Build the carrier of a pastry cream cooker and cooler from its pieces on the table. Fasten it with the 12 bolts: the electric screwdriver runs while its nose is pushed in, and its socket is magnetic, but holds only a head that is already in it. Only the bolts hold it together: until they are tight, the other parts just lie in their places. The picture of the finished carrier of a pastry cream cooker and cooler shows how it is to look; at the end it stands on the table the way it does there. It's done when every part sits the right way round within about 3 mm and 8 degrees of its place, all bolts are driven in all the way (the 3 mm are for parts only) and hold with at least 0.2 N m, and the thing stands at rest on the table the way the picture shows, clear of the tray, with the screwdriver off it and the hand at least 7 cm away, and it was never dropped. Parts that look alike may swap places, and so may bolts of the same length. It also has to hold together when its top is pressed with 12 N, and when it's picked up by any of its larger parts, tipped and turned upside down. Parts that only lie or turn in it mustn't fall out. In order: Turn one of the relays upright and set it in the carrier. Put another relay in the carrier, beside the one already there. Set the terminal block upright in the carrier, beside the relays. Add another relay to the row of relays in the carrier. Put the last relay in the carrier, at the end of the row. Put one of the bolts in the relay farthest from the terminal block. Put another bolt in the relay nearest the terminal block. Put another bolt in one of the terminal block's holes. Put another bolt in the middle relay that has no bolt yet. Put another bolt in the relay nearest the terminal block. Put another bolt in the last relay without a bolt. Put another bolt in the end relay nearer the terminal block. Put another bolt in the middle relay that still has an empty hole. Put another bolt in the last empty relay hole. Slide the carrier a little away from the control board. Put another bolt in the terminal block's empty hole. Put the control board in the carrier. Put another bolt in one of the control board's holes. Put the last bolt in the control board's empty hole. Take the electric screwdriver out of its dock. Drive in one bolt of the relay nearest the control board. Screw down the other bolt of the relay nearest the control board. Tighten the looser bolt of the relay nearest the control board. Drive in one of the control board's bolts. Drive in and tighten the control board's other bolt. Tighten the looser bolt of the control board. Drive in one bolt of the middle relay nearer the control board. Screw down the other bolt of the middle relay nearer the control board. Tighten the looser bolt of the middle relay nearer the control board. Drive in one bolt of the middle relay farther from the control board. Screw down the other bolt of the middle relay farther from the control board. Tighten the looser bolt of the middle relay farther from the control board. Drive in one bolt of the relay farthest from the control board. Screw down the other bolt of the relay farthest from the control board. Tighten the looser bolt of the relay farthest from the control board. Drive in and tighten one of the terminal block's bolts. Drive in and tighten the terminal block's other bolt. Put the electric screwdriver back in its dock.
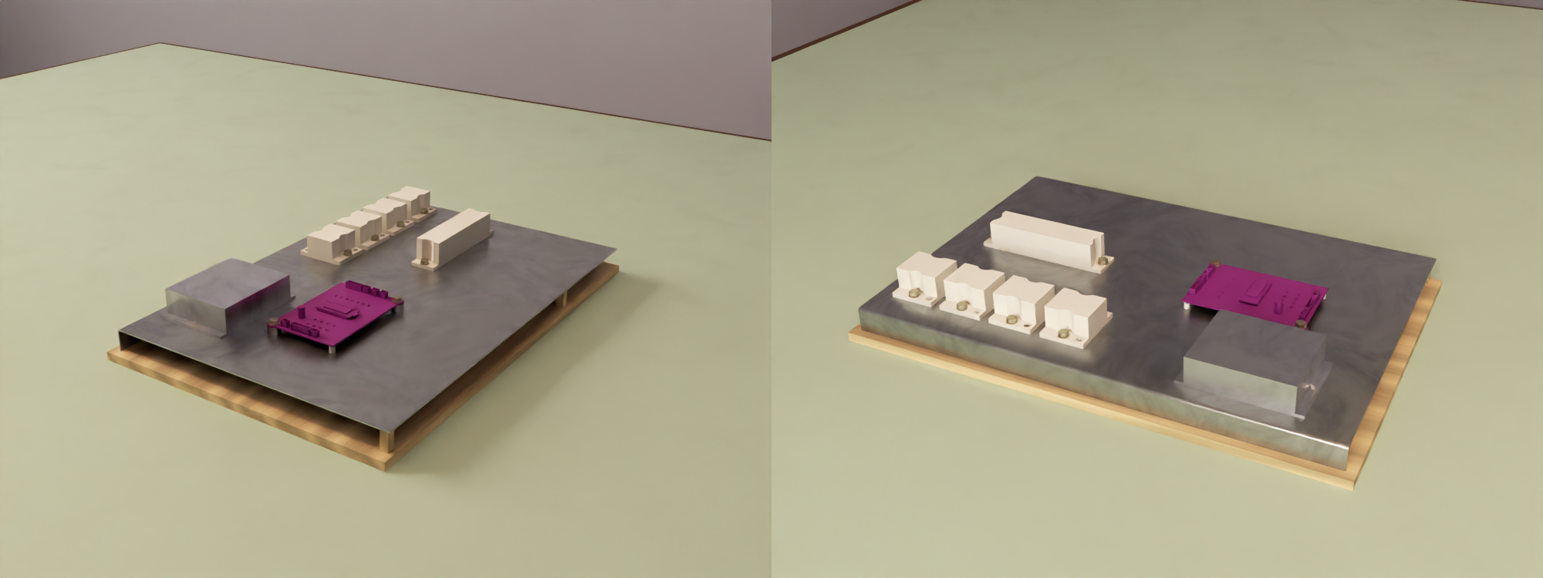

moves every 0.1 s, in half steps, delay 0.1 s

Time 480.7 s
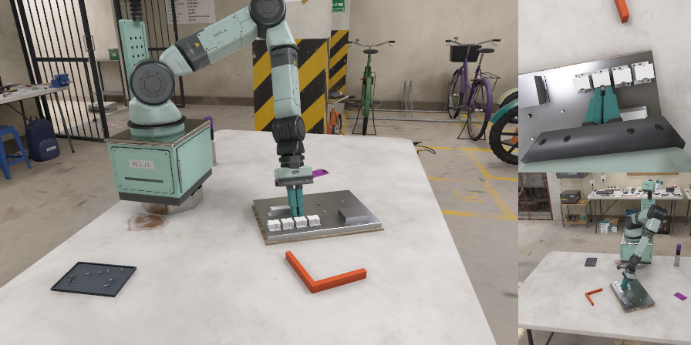C522 R518619464507592461402500481006e501493522

R500502500
R500502500
R500504500
R500504500
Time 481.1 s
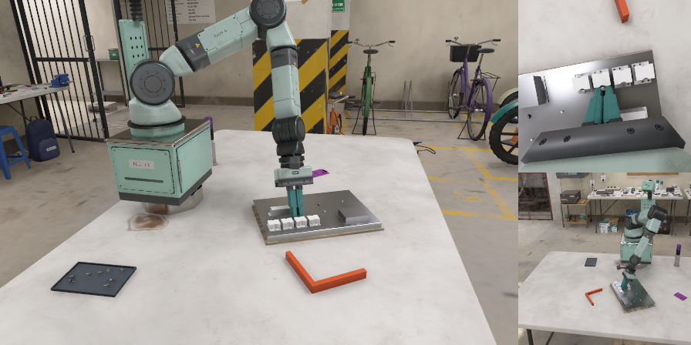C522 R518620464507592461402500481006e501494523

R500504500
R500504500
R500506500
R500500500
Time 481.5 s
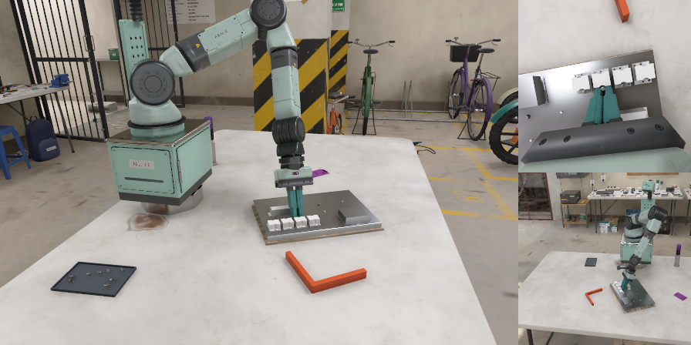C522 R518620464507592461402500481006e502494523

hold
hold
hold
hold
